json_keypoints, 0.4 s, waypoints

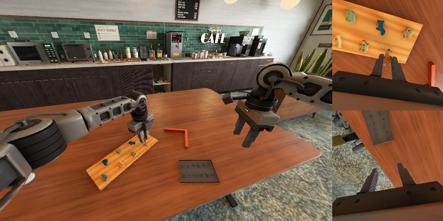R 372 -324 180, 1 4 -100, 98 -20 0, 49. L 558 14 57, 1 -3 -100, 68 -73 3, 20. Base. Head -10 31. Camera 129 -17 461, 85 -15 -51, -18 -98 0
{"right": {"points": [371.4, -329.0, 300.1, 338.1, -316.8, 180.3, 406.1, -331.0, 180.1]}, "left": {"points": [557.7, 18.4, 177.0, 572.0, -0.6, 57.6, 544.6, 29.1, 56.5]}, "base": [0.0, 0.0, 0.000], "head": [-0.181, 0.533]}

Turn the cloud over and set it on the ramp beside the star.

{"right": {"points": [371.0, -329.5, 300.7, 336.7, -323.9, 180.7, 405.1, -335.9, 180.7]}, "left": {"points": [562.5, 11.7, 157.1, 570.0, 4.7, 37.1, 556.7, 19.7, 37.1]}, "base": [0.0, 0.1, 0.000]}
